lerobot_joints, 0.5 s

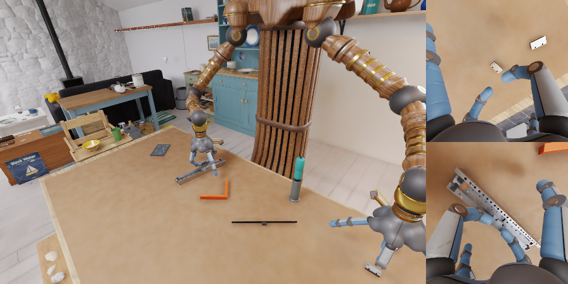R joints 51 42 -101 105 41 -94 69, 546 -109 52, 0 0 -100, 98 -19 0, 32, tips 0 -26 163, 116 0 177, 0 26 163, -116 0 177. L joints 85 60 -90 75 61 -82 -9, 554 716 89, 0 -1 -100, -100 1 0, 32, tips 0 26 163, 146 0 157, 0 -26 163, -146 0 157. Torso joints 458. Base. Camera 1161 658 737, -59 -65 -49, -71 70 -7
{"right_j1.pos": 50.9, "right_j2.pos": 42.1, "right_j3.pos": -101.0, "right_j4.pos": 105.3, "right_j5.pos": 41.1, "right_j6.pos": -94.3, "right_j7.pos": 68.6, "right_grip.pos": 16, "right_thumb_x.pos": 0.0, "right_thumb_y.pos": -25.9, "right_thumb_z.pos": 163.5, "right_index_x.pos": 115.5, "right_index_y.pos": 0.1, "right_index_z.pos": 177.0, "right_middle_x.pos": 0.2, "right_middle_y.pos": 25.9, "right_middle_z.pos": 163.4, "right_ring_x.pos": -115.6, "right_ring_y.pos": 0.0, "right_ring_z.pos": 177.0, "left_j1.pos": 85.2, "left_j2.pos": 59.7, "left_j3.pos": -90.0, "left_j4.pos": 74.8, "left_j5.pos": 60.9, "left_j6.pos": -82.5, "left_j7.pos": -9.1, "left_grip.pos": 17, "left_thumb_x.pos": 0.0, "left_thumb_y.pos": 26.0, "left_thumb_z.pos": 162.9, "left_index_x.pos": 146.0, "left_index_y.pos": 0.0, "left_index_z.pos": 157.4, "left_middle_x.pos": -0.3, "left_middle_y.pos": -26.0, "left_middle_z.pos": 163.0, "left_ring_x.pos": -146.0, "left_ring_y.pos": 0.0, "left_ring_z.pos": 157.4, "t1.pos": 457.6, "forward.pos": 0.0, "left.pos": 0.0, "turn_left.pos": 0.0}

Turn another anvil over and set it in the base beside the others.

{"right_j1.pos": 50.8, "right_j2.pos": 42.1, "right_j3.pos": -101.0, "right_j4.pos": 105.3, "right_j5.pos": 41.1, "right_j6.pos": -94.3, "right_j7.pos": 68.6, "right_grip.pos": 9, "right_thumb_x.pos": 0.0, "right_thumb_y.pos": -15.4, "right_thumb_z.pos": 156.4, "right_index_x.pos": 115.4, "right_index_y.pos": 0.1, "right_index_z.pos": 177.5, "right_middle_x.pos": 0.3, "right_middle_y.pos": 9.8, "right_middle_z.pos": 152.7, "right_ring_x.pos": -115.5, "right_ring_y.pos": 0.0, "right_ring_z.pos": 177.4, "left_j1.pos": 84.9, "left_j2.pos": 58.2, "left_j3.pos": -90.5, "left_j4.pos": 73.3, "left_j5.pos": 59.4, "left_j6.pos": -80.7, "left_j7.pos": -9.5, "left_grip.pos": 17, "left_thumb_x.pos": 0.0, "left_thumb_y.pos": 25.9, "left_thumb_z.pos": 162.5, "left_index_x.pos": 146.1, "left_index_y.pos": 0.0, "left_index_z.pos": 157.3, "left_middle_x.pos": -0.3, "left_middle_y.pos": -26.3, "left_middle_z.pos": 163.2, "left_ring_x.pos": -145.2, "left_ring_y.pos": 0.0, "left_ring_z.pos": 157.4, "t1.pos": 457.7, "forward.pos": 0.1, "left.pos": 0.0, "turn_left.pos": 0.0}
